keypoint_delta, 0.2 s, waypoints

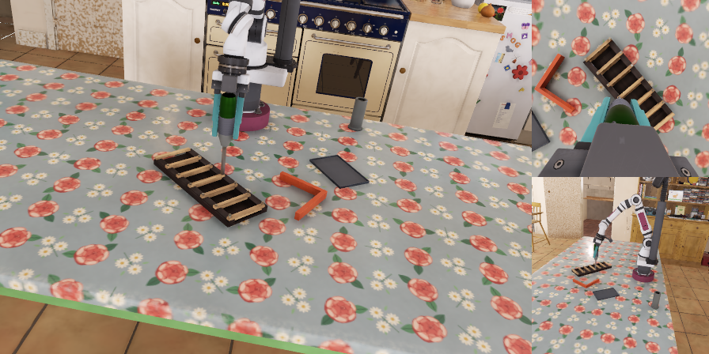R -34 504 1022, -2 97 -24, -100 0 8, 37. Camera 644, 6 51 86, 99 -12 0

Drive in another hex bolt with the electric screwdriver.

R500503500463500504536499498
